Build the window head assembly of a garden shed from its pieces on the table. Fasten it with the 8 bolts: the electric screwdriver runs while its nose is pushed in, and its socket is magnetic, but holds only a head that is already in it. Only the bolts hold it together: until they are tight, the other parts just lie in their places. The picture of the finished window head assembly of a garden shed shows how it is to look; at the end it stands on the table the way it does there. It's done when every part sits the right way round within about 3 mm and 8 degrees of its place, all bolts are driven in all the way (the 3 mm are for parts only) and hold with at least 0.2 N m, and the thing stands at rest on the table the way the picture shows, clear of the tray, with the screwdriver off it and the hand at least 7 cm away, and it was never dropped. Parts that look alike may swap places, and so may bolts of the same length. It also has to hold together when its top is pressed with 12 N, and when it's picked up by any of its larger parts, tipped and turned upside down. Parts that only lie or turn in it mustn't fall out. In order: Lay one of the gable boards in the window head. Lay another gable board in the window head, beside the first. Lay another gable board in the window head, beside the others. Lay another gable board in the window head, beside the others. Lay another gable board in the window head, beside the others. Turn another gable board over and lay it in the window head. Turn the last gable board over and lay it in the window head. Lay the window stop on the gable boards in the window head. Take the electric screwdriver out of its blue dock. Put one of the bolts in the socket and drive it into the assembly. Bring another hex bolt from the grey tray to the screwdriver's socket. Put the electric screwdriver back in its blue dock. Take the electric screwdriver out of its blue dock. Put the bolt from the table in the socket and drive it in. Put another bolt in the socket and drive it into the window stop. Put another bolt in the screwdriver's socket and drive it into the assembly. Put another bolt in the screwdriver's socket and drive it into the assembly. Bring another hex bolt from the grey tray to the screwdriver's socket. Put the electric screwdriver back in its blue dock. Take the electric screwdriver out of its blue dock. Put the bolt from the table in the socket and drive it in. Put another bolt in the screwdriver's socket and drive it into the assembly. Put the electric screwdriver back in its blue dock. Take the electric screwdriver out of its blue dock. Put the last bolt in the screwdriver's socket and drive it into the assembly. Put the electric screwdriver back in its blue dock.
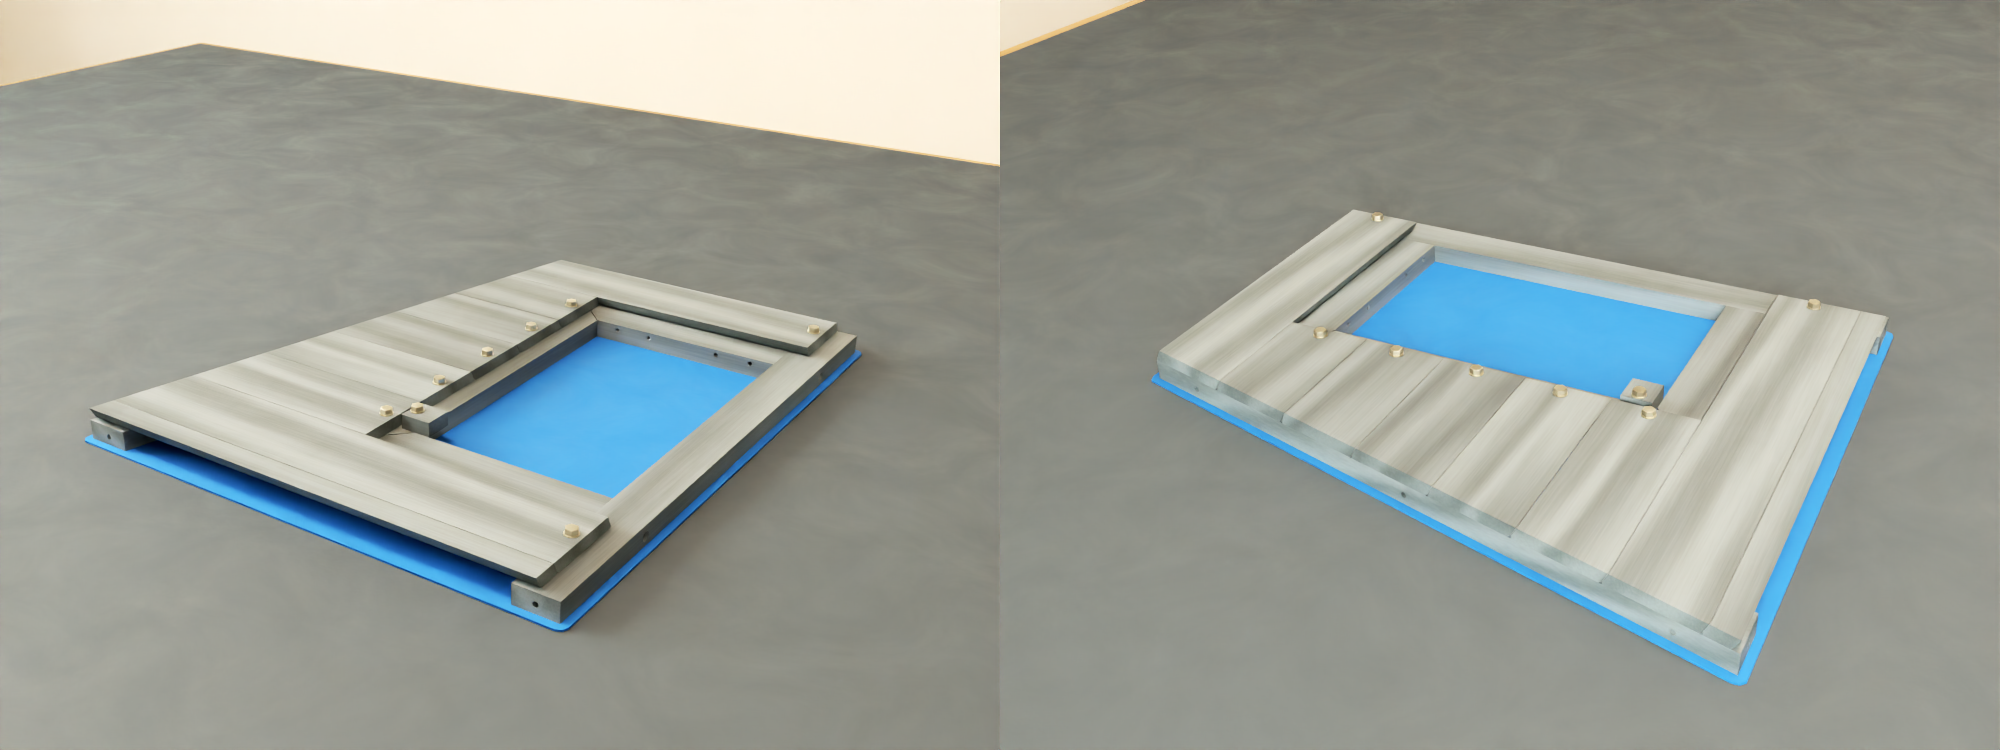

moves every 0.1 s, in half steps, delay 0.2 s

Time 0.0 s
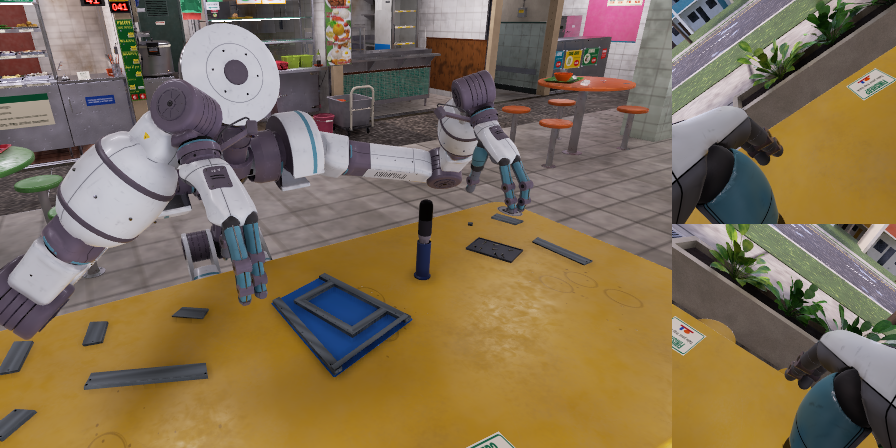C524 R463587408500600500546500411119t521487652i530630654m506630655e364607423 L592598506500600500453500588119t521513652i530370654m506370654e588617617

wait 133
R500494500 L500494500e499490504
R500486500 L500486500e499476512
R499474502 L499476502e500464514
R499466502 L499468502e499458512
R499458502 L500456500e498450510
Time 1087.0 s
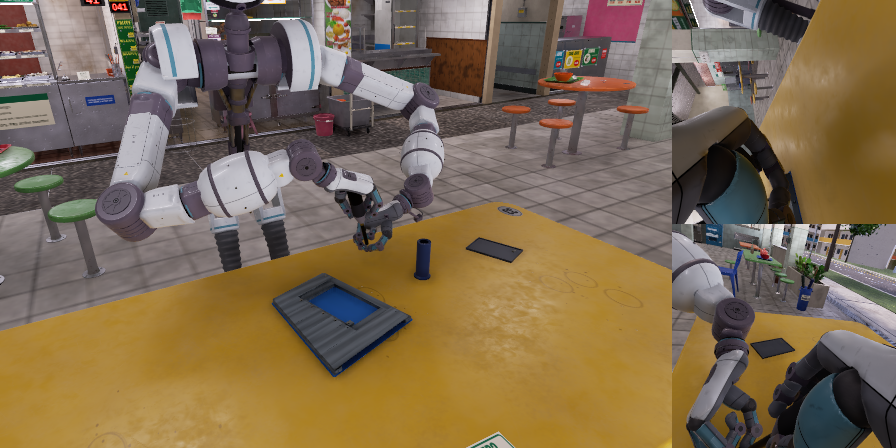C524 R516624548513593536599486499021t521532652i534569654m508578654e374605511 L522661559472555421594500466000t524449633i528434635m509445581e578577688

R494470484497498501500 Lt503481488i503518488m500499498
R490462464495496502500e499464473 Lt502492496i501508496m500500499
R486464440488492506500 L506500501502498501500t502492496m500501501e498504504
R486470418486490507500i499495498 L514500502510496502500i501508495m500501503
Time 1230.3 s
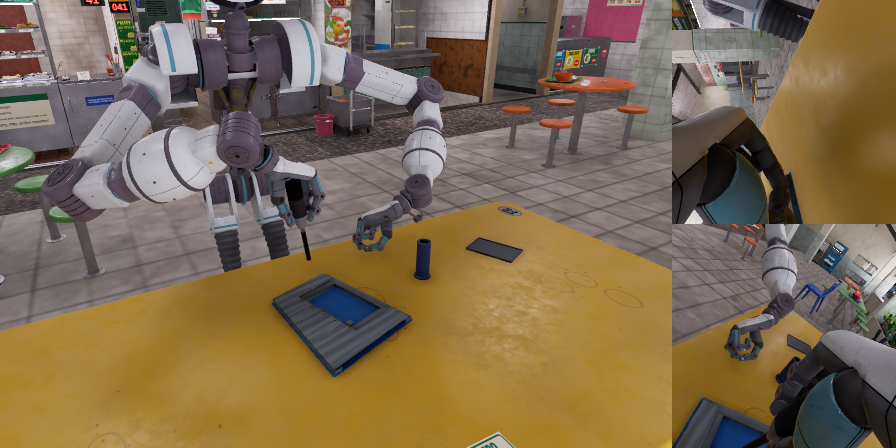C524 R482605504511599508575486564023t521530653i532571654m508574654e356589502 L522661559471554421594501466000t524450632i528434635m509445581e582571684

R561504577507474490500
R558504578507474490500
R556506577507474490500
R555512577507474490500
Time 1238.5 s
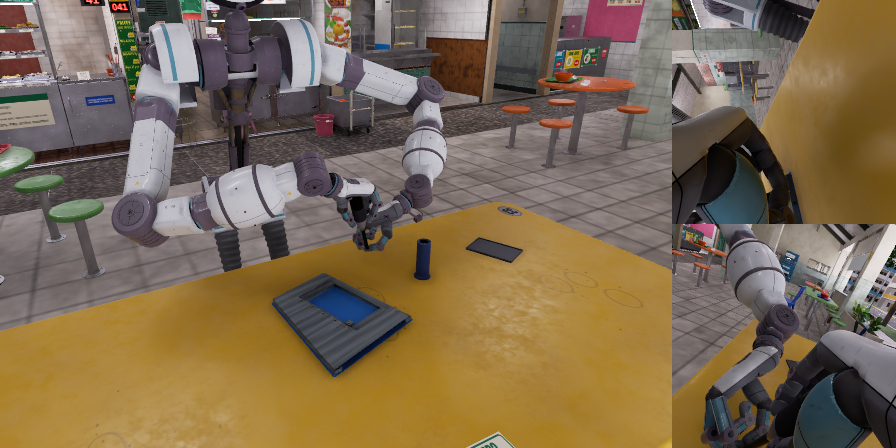C524 R517630550515594530591475533023t520530653i532571654m508574654e377614519 L522661559471554421594501466000t524450632i528433635m509445581e582571684

R501498498506534512500
R501498498506534512500
R501498498506532512500
R502498501504526511500
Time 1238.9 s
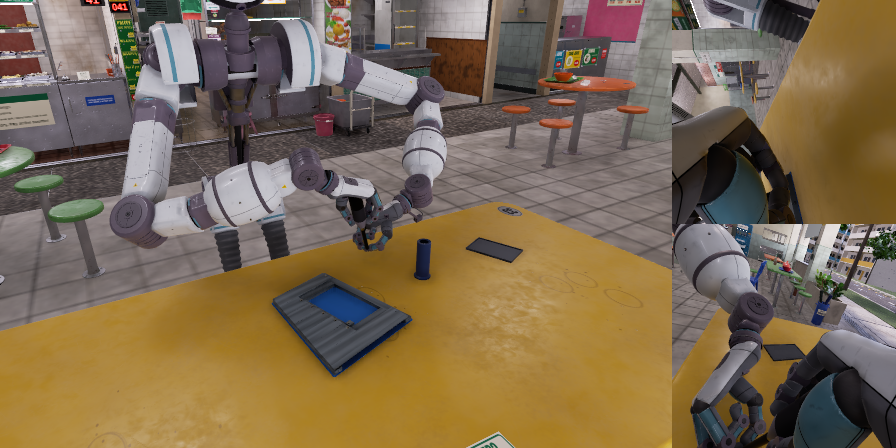C524 R517630550515594531598483507023t520530653i532571654m508574654e375617521 L522661559471554421594501466000t524450632i528433635m509445581e582570684

R502498501501516507500
R501498503498498499500
R499498502496484494500
R500498500497486496500i498487495
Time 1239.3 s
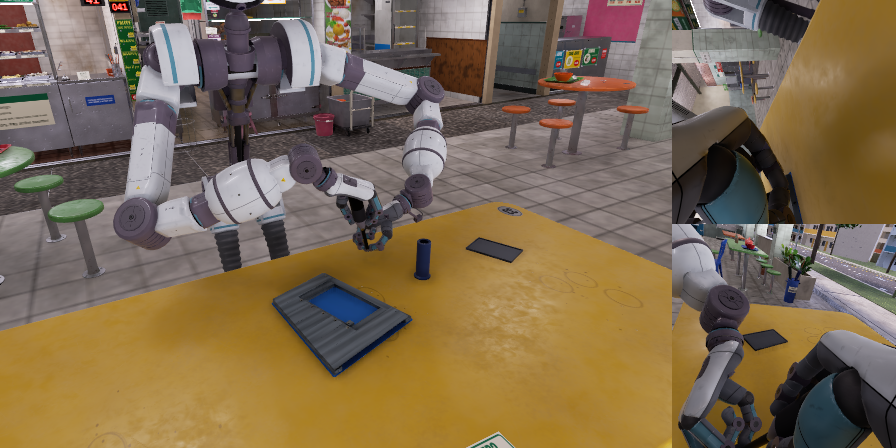C524 R517630550514594532599488491023t520529653i532571654m508574654e376619523 L522661559471554421594501466000t524450632i528433635m509445581e582570684

hold
hold
hold
hold
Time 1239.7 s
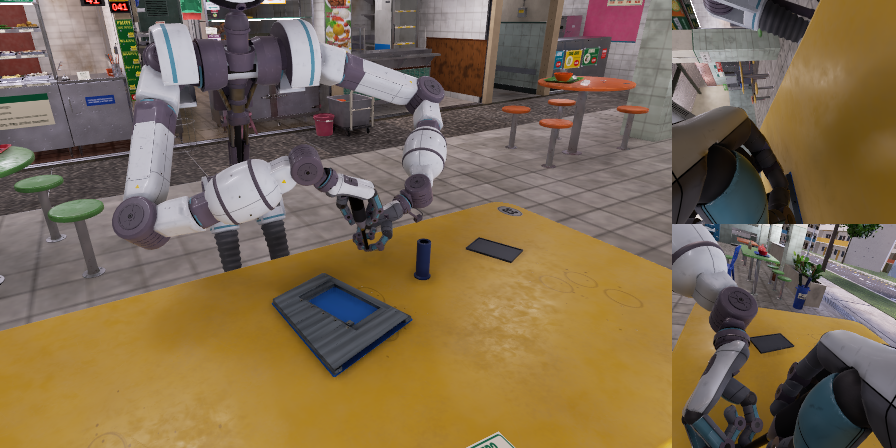C524 R518630550514594531599486498023t520530653i532571654m508574654e376618522 L522661559471554421594501466000t524450632i528433635m509445581e582570684

R498496499
R496494498
R497490496
R496484494
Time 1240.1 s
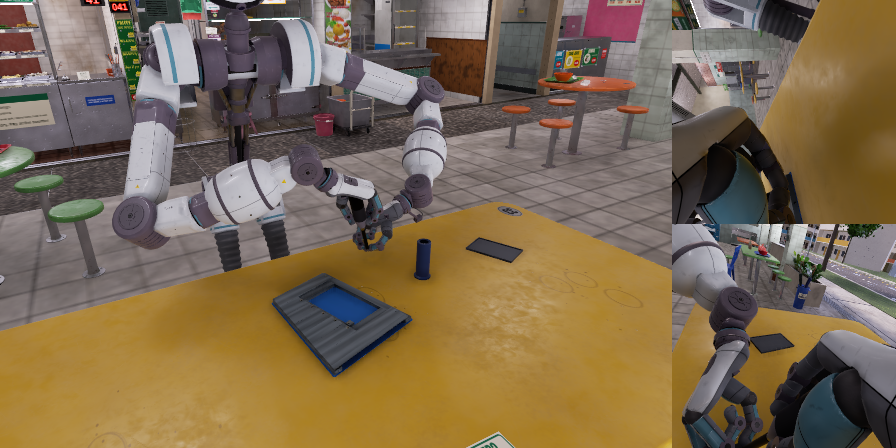C524 R517629550514594531599486498023t520530653i532571654m508575654e376617522 L522661559471554421594501466000t524450632i528433635m509445581e582570684

R496478494 Li501503498
R497478492
R496482494 Li500502499
R496486494
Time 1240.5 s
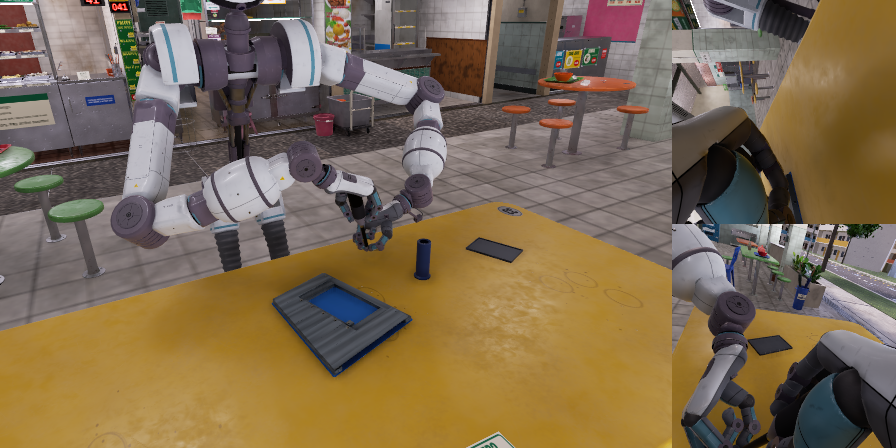C524 R517626548514594531599486498023t520530653i532571654m508574654e376616520 L522661559471554421594501466000t524450632i528434635m509445581e582570684

R500498500
hold
hold
hold
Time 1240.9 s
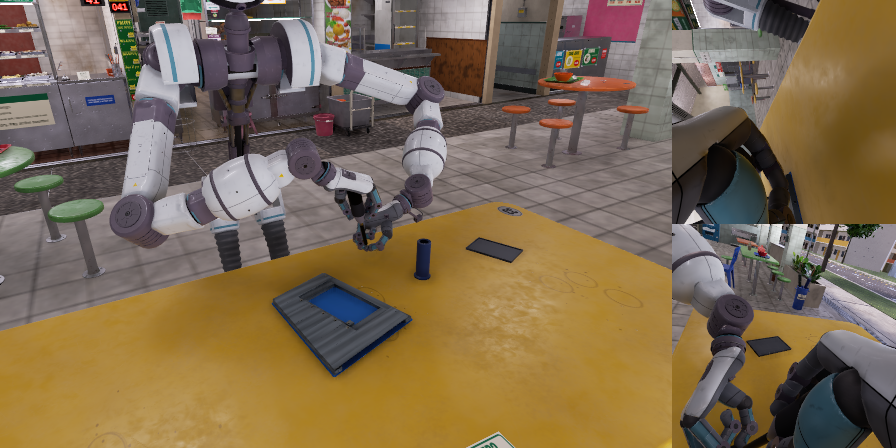C524 R516625548514594531599486498023t520530653i532571654m508574654e376616520 L522661559471554421594501466000t524450632i528434635m509445581e582571684

hold
hold
hold
hold
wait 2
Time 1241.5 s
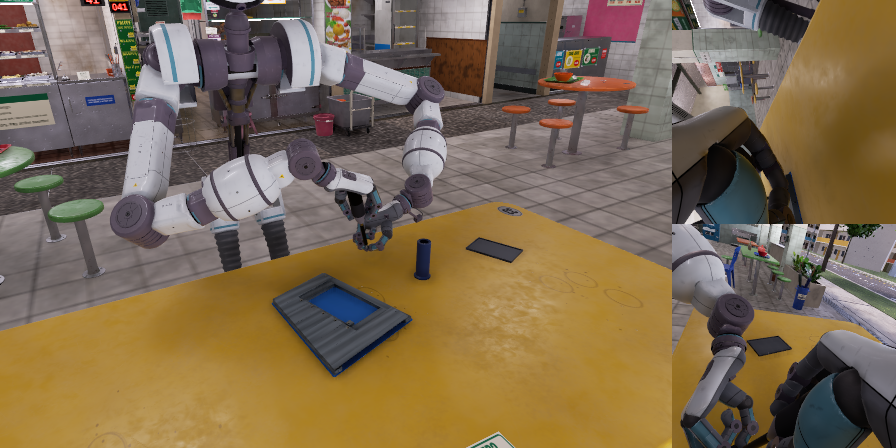C524 R516625548514594531599486498023t520530653i532571654m508574654e376616520 L522661559471554421594501466000t524450632i528434635m509445581e582570684

hold
hold
hold
hold
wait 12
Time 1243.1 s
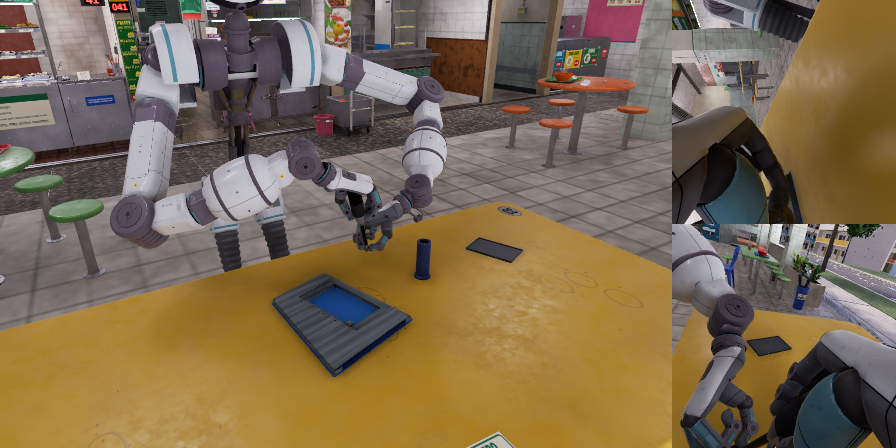C524 R516625548514594531599486498023t520530653i532571654m508574654e376616520 L522661559471554421594501466000t524450632i528434635m509445581e582570684

hold
hold
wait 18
Rm500480489
hold
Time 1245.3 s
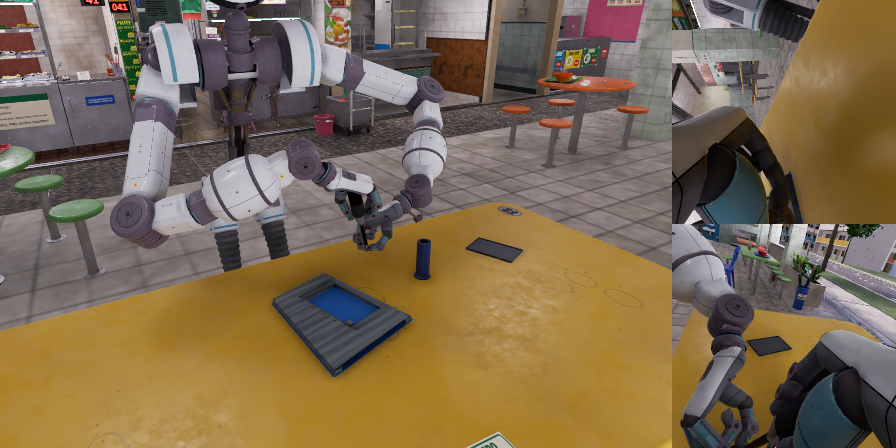C524 R516625548514594531599486498023t520530653i532571654m508574654e376616520 L522661559471554421594501466000t524450632i528434635m509445581e582570684

Rm499480490
Rm497481491
hold
Rm498481490
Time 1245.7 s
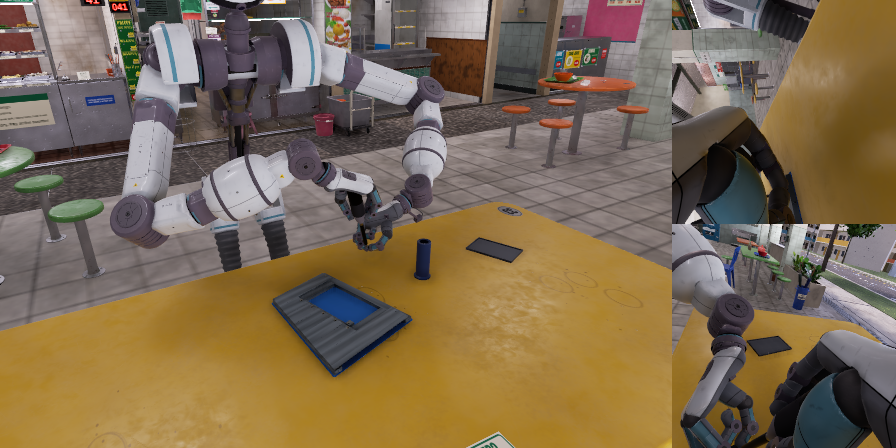C524 R516625548514594531599486498023t521529653i533571654m509575655e376616520 L522661559471554421594501466000t524450632i528434635m509445581e582570684

Rm499480490
Rm499480489
hold
hold
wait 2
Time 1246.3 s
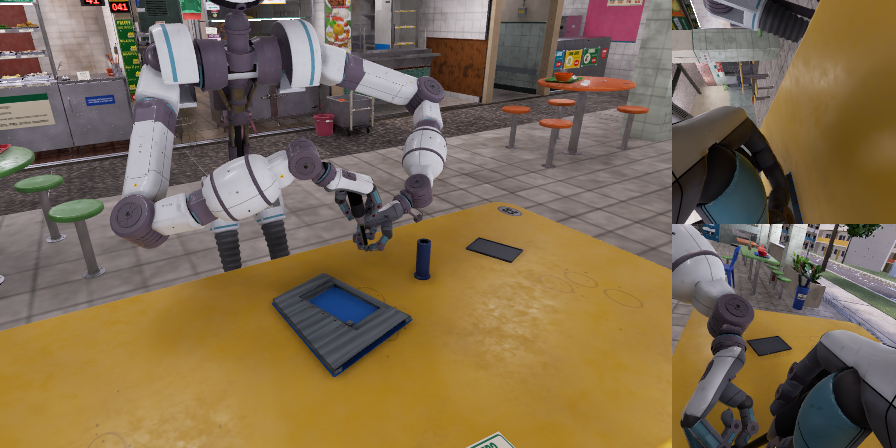C524 R516625548514594531599486498023t520530653i532571654m508575654e376616520 L522661559471554421594501466000t524450632i528434635m509445581e582570684

hold
hold
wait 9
R498496499 Lt501494498i501505497m500500502
R499492497 Lt502488494i502511493
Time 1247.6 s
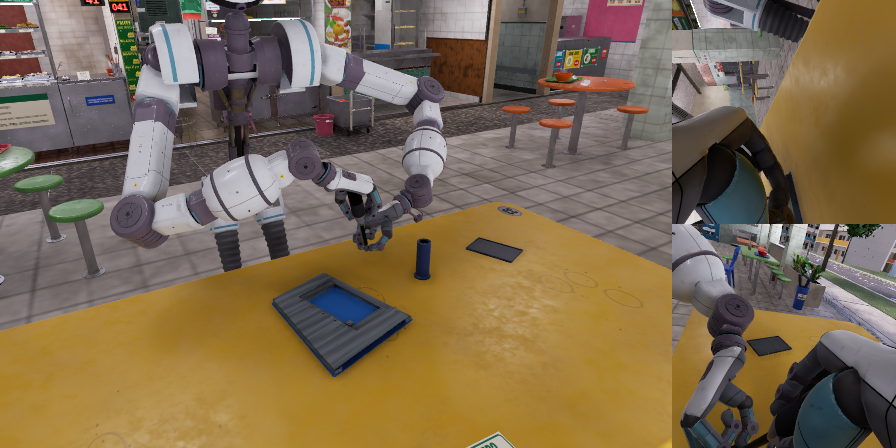C524 R516625548514594531599486498023t520530653i532571654m508575654e376616520 L522661559471554421594501466000t524450632i528434635m509445581e582570684

R499482493 Lt503482490i504517489m500499500e496508505
R498470486497498501500 Lt503483490m500499498
R501462470495496502500 Lm500499497
R511458443488492506500 L504498500i503517489
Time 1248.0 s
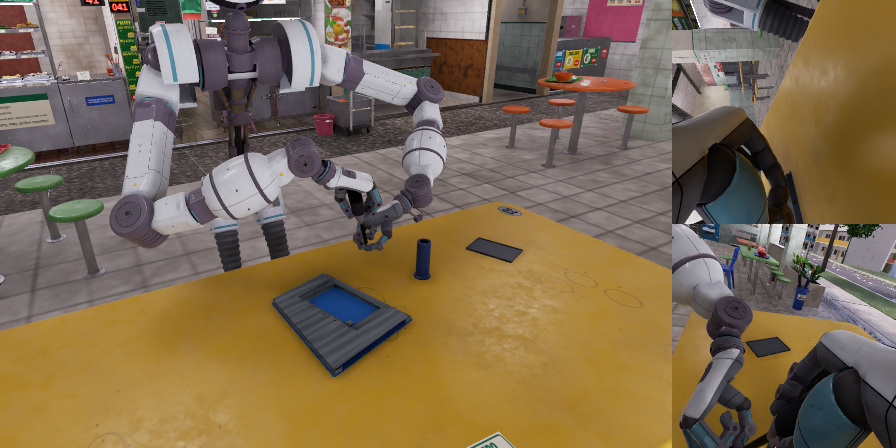C524 R516622547514594531599486499023t520530653i532571654m508575654e377614518 L522661559471554421594501466000t524447632i528435634m509444581e581571685

R523464423483490508500 L512496503503500499500i504517489e497500505
R535476412483488508500 L525490507508500497500m500500499e499494511
R540488411484488506500 L540482514516500494500t503483490
R538492410484490506500 L559472521521500492500
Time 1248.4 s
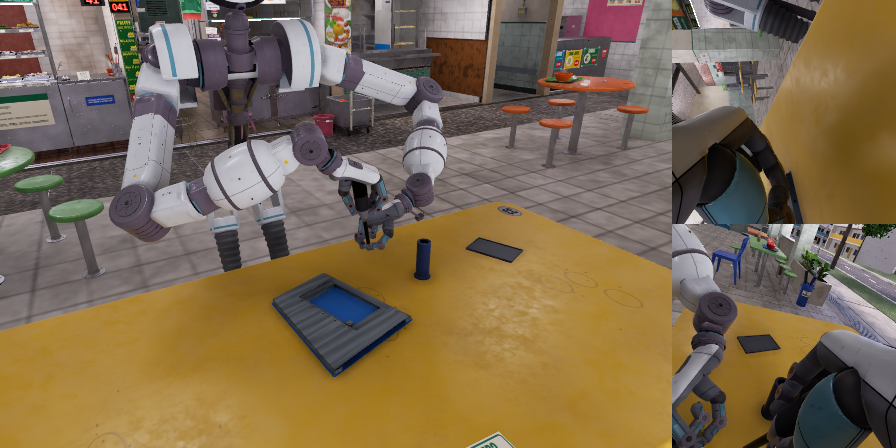C524 R520615531508597522599490507023t520530653i532571654m508575654e384604510 L525660560472557423594501466000t524447632i528435634m509444579e581571686

R536494409484490506500 L572464525527500490500t503484491i503515490m500500501
R536504411484490506500 L575464529529500489500t502493495i502507495m500501505
R537510411484490506500 L578464528529502489500t501504500i500496500m500501510
R538516414482490505500 L582466528529502489500t500509501i499492501m500499509
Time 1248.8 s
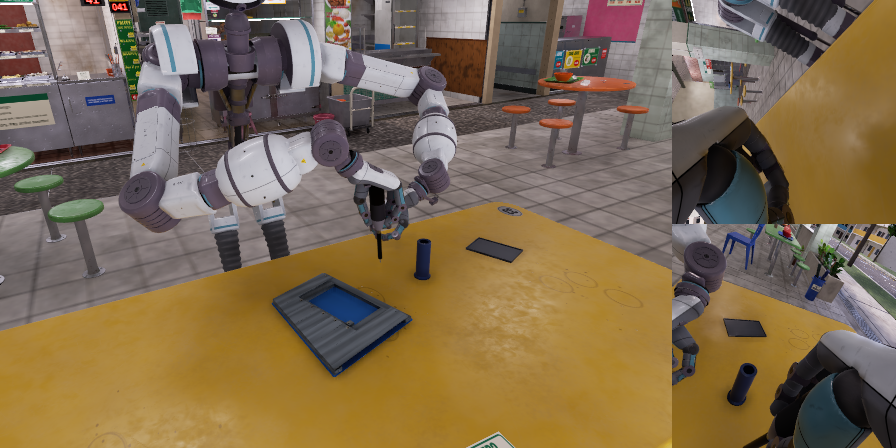C524 R528616511502599511599496516023t520530653i532571654m508575654e394595504 L540653566477572434594500467000t524447632i529435634m509444580e584559687

R533526425482490505500 L582466528531500490500m500500508
R524542445482490505500 L578466526531500490500i499495501m500501505
R514546465488492503500 L579464524529500489500i499498500
R505538485493498501500e504502506 L580468527529500489500
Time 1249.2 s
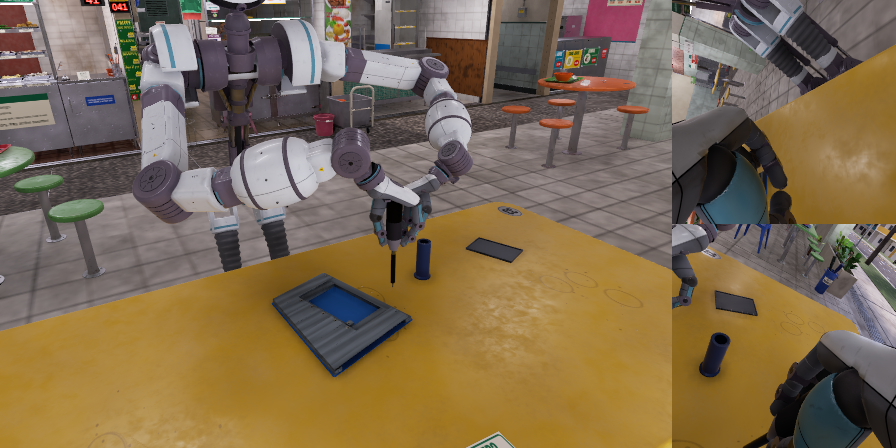C524 R535622494497600500597503525023t520530653i532571654m508575654e404589503 L558646573482586452594500466000t524456633i528427635m509445591e586553687

R499524497 L580468527529500489500
R499514502 L578464528530500488500
R498510504 L577466530532500489500
L580466527531500490500
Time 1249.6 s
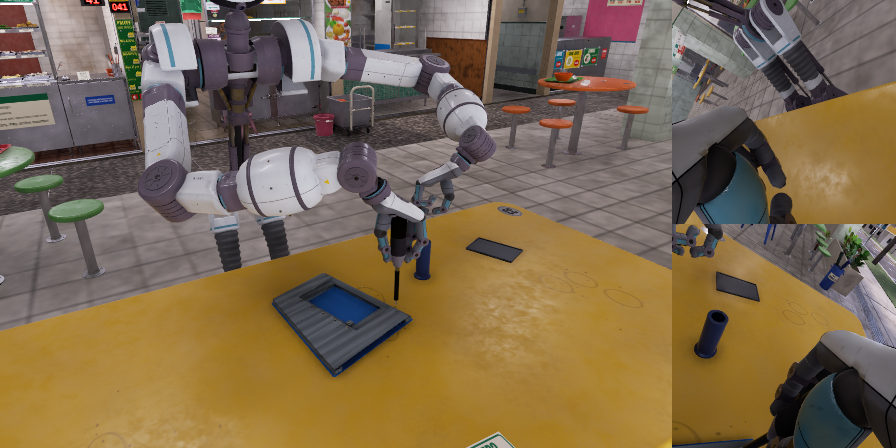C524 R536629492496600497597504525023t520530653i532571654m508575654e405590504 L578638581491596474594500467000t524456633i527427635m509446592e587551685

L577470525529502489500
R500498500 L567476523527502490500
L554480517522500491500
L539484512517500492500e506504478
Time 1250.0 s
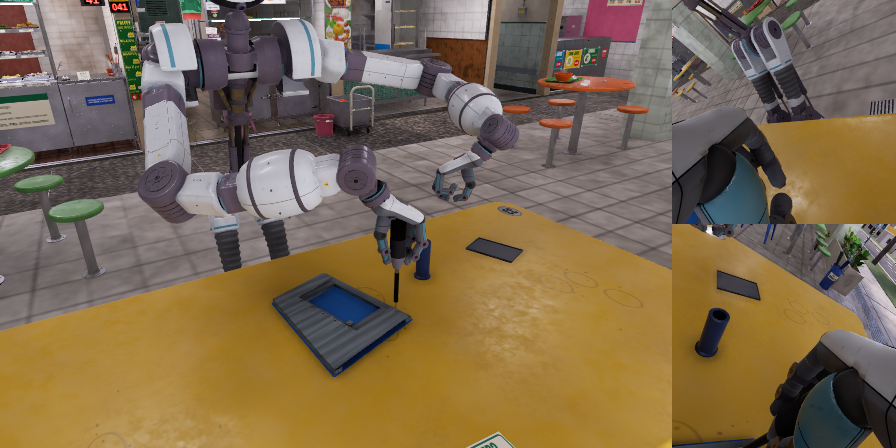C524 R536629492496600497597504525023t520530653i532571654m508575654e404590504 L594632587497600493594501466000t524456633i527427635m509446592e588554680

L524490509512500494500
L515494505
L508496502503500499500
Rt502533489
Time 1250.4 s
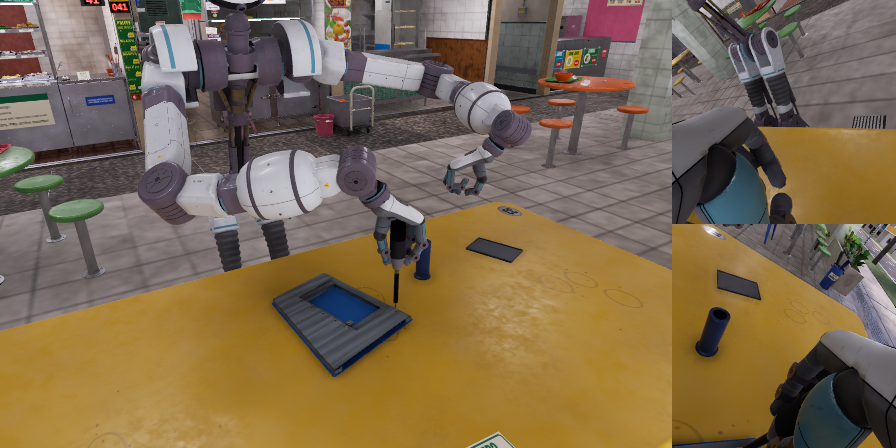C524 R536629492496600497597504525023t520530653i532571654m508575654e404591504 L599630589500600500594500467000t524456633i527427635m509446592e589554677

hold
hold
hold
hold
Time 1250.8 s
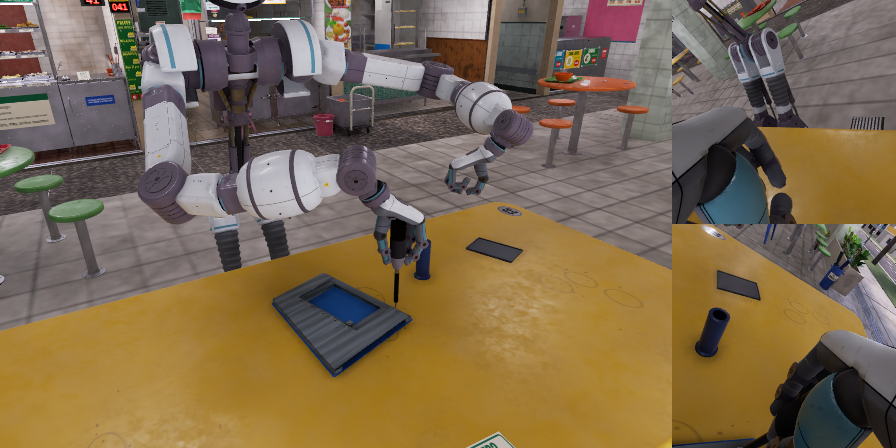C524 R536629492496600497597504525023t520530653i532571654m508575654e404591504 L599630589500600500594500467000t524456633i527427635m509446592e589555677

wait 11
R500498500
R499504502
R500508504
R500510504
R499506502
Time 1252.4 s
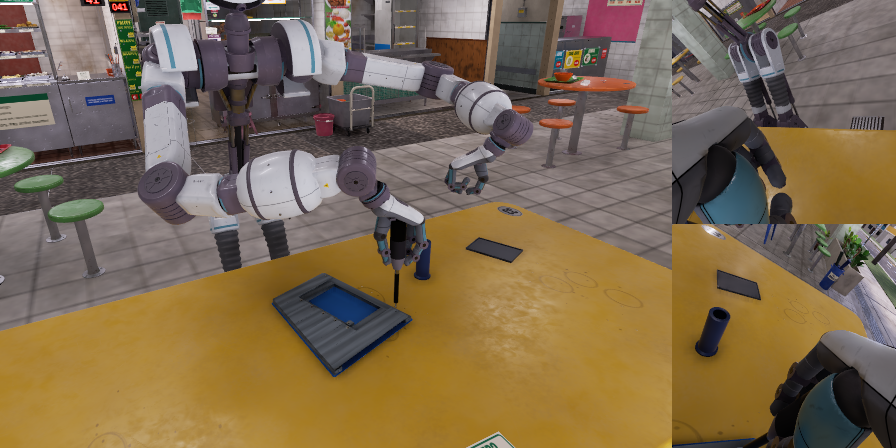C524 R536630492496600497597504525023t520530653i532571654m508575654e404592504 L599630589500600500594500467000t524456633i527427635m509446592e589555676

R500506500
R500504500
R500502500
R500502500t501532490
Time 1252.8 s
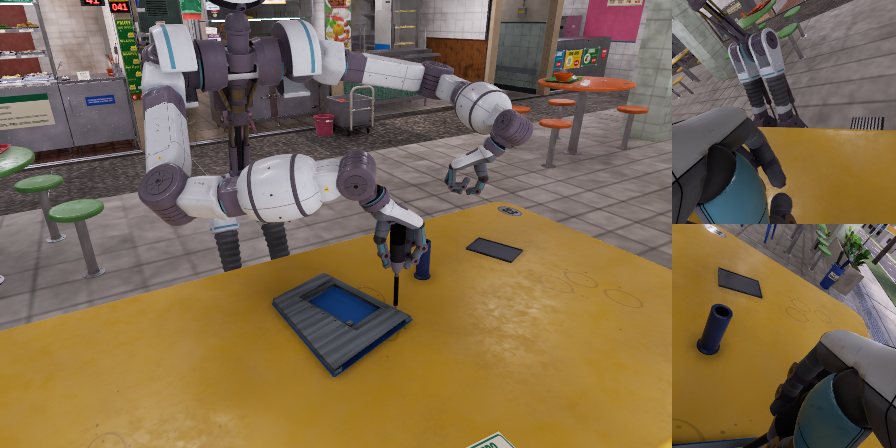C524 R536632493496600497597504525023t520530653i532571654m508575654e404592505 L599630589500600500594500467000t524456633i527427635m509446592e589555677

R499500502
R497498501
R499498497
R502498496
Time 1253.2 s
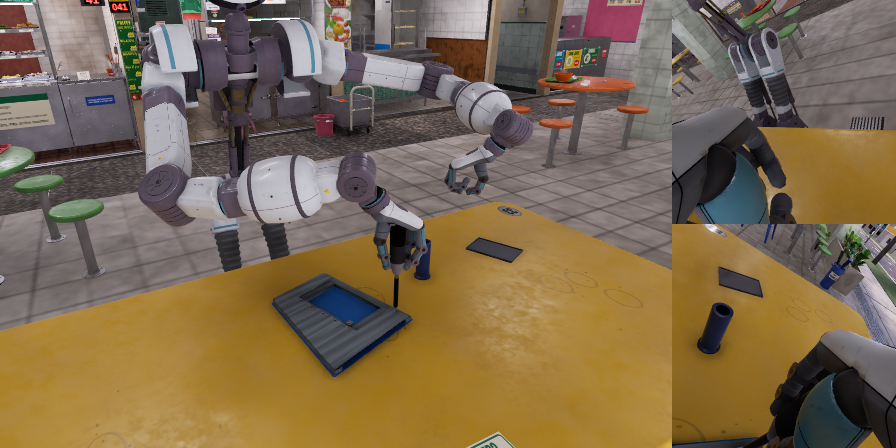C524 R536633493496600497597504525023t520530653i532571654m508575654e404593505 L599630589500600500594500467000t524456633i527427635m509446592e589555677

R504500500
R505500503
R504500506m500480490
R499500506
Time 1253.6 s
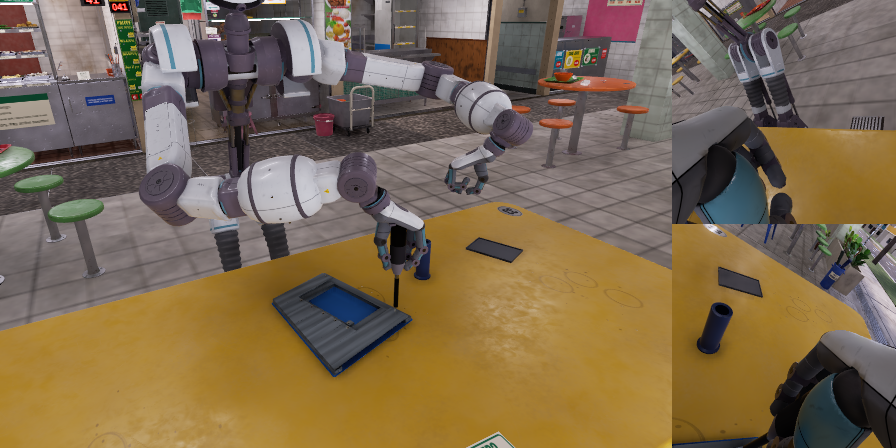C524 R537633493496600497597504525023t520530653i532571654m508575654e405593505 L599630589500600500594500467000t524456633i527427635m509446592e589555676

R496498505
R495498502m498481490 L499498502
R494498499
R495498496
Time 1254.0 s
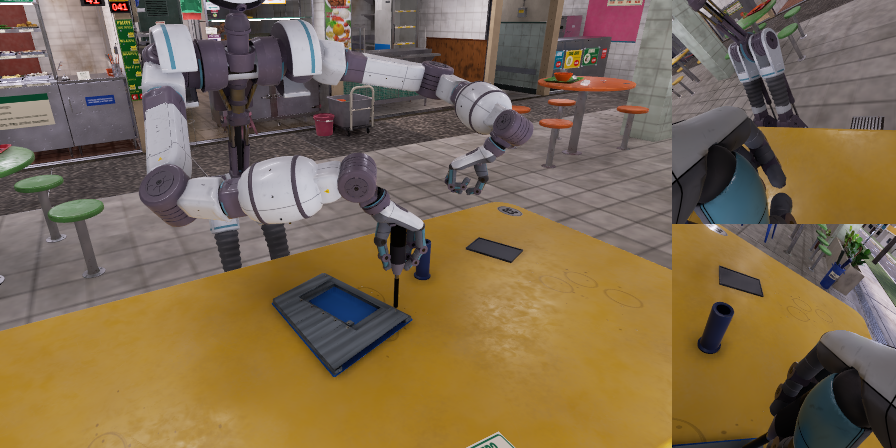C524 R536634493497600496597504525023t520530653i532571654m510575654e404593505 L599630589500600500594500467000t524456633i527427635m509446592e589555677

R498498495t502533490m499480490
R502498496
R504498500
R504500502
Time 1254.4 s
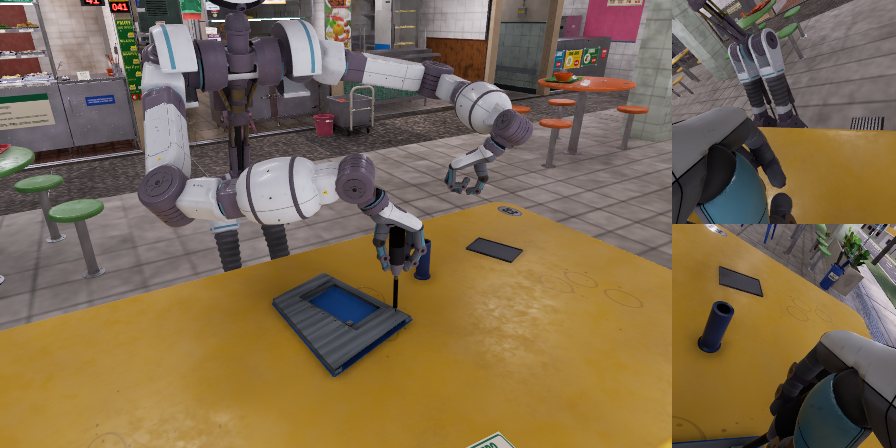C524 R536634492497600497597504525023t520530653i532571654m510575655e404593505 L599630589500600500594500467000t524456633i527427635m509446592e589554677

Rm498481490
R499500502i498488495
hold
hold
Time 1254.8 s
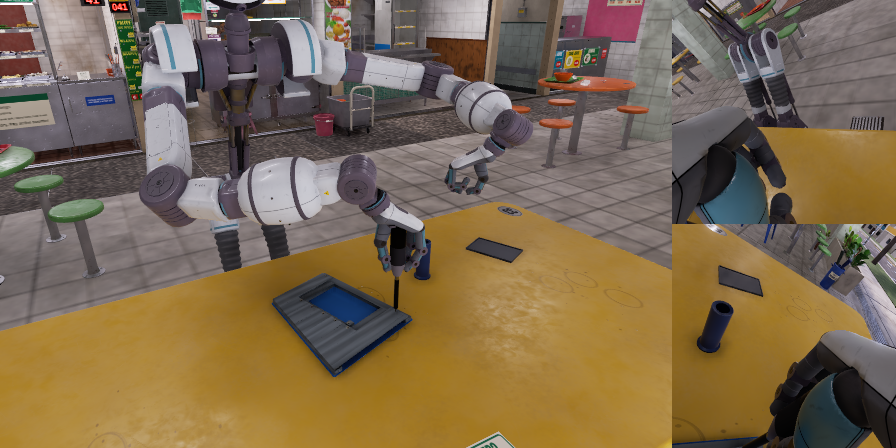C524 R536634492497600497597504525023t520530653i532571654m509575654e404593505 L599630589500600500594500467000t524456633i527427635m509446592e589554677

Rm498480490
hold
hold
R500502500t503533489m500480489
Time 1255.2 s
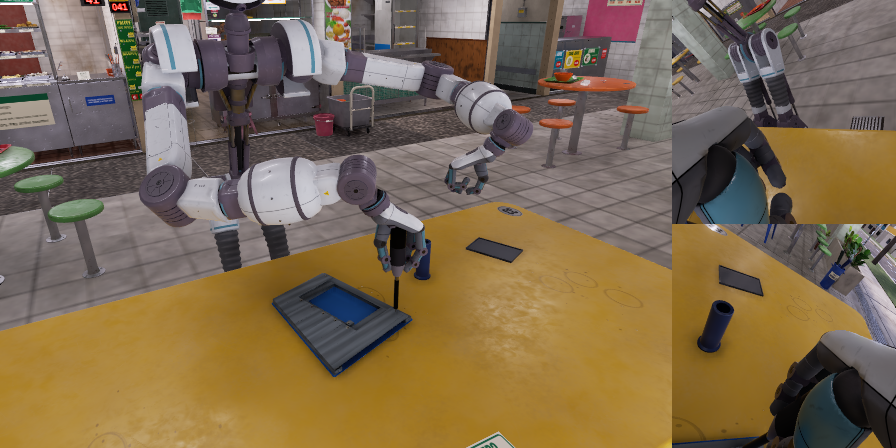C524 R536634493497600497597504525023t520530653i532571654m508575654e404593506 L599630589500600500594500467000t524456633i527427635m509446592e589554677

R500512500
R499520502 L500500500
R499524502m497481490
R499522502m497481491
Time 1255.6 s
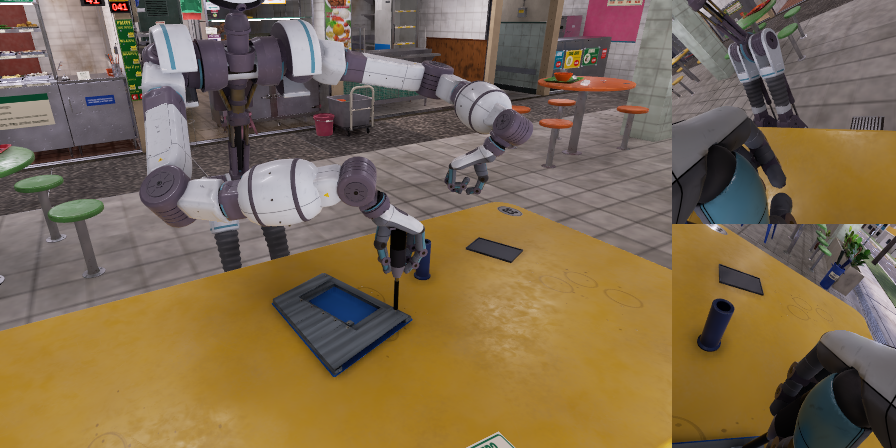C524 R536636492497600496597504525023t520529653i533571654m511575654e404594506 L599630589500600500594500467000t524456633i527427635m509446592e589554677

R498516499
R498518499m498480490
hold
Rt505533490i498486494m499483492
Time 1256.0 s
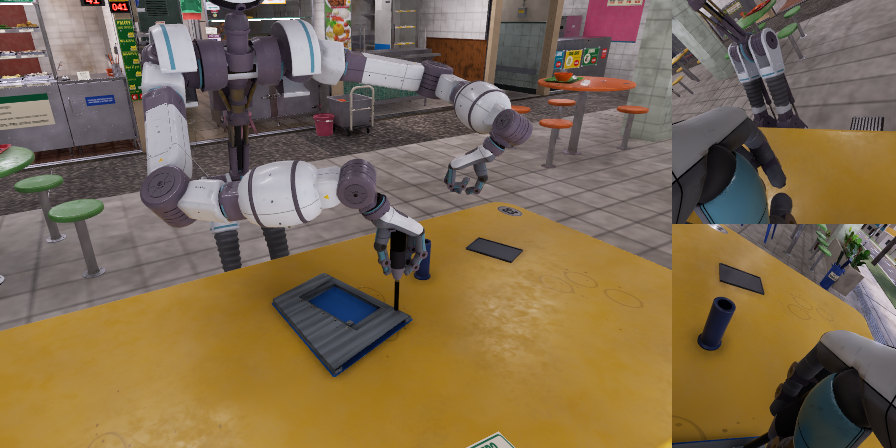C524 R536637493497600496597504525023t520529652i532571654m508574654e404594506 L599630589500600500594500467000t524456633i527427635m509446592e589555677

hold
hold
R498520499e501520516
hold
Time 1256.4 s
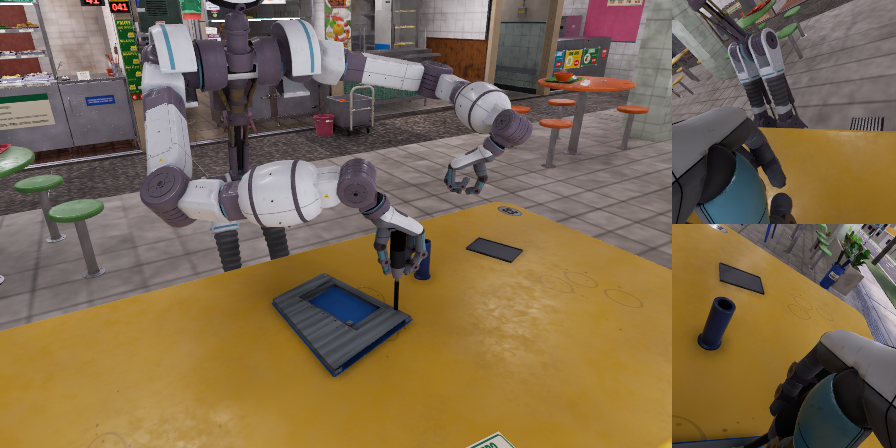C524 R536637493497600496597504525023t521529653i533571654m510574654e404594506 L599630589500600500594500467000t524456633i527427635m509446592e589555677

hold
R498518499
hold
hold
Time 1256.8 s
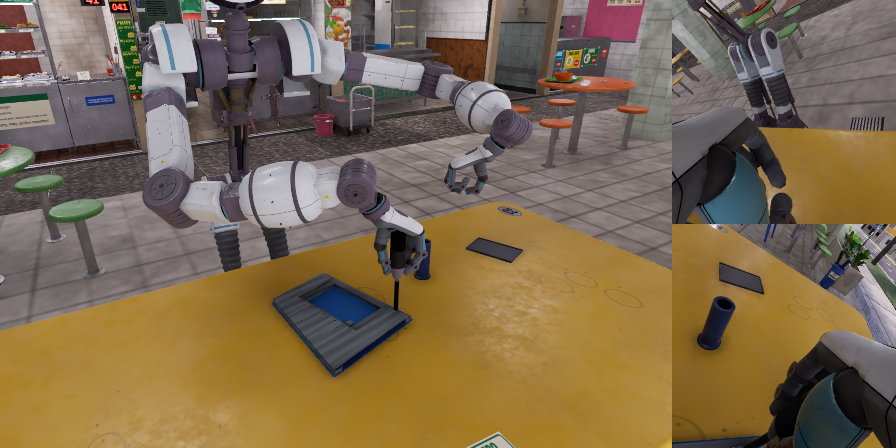C524 R536637493497600496597504525023t521529653i533571654m510574654e405596508 L599630589500600500594500467000t524456633i527427635m509446592e588555676

hold
hold
hold
R497516501
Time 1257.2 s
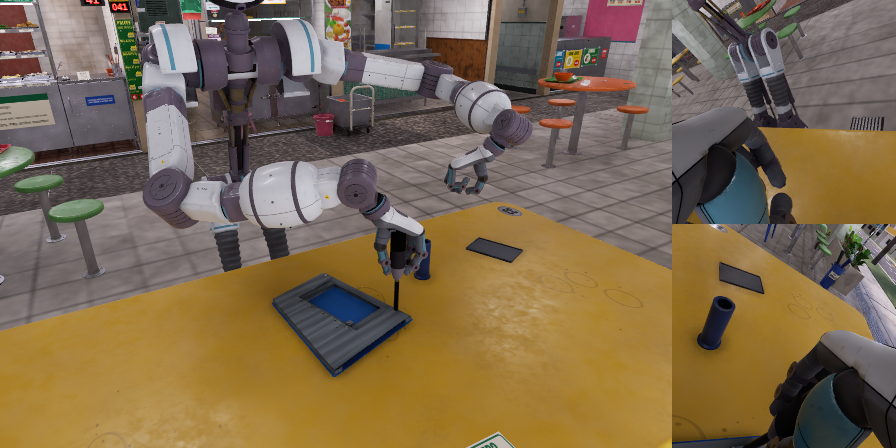C524 R536637493497600496597504525023t521529653i533571654m510574654e405596508 L599630589500600500594500467000t524456633i527427635m509446592e588554677

hold
hold
R498518499
hold
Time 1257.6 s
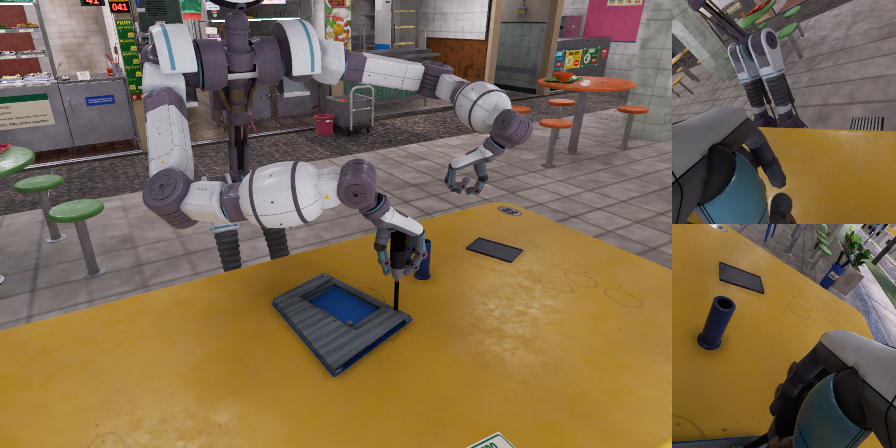C524 R536637493497600496597504525023t521529653i533571654m510574654e405596508 L599630589500600500594500467000t524456633i527427635m509446592e588554677

hold
hold
R497518501
hold
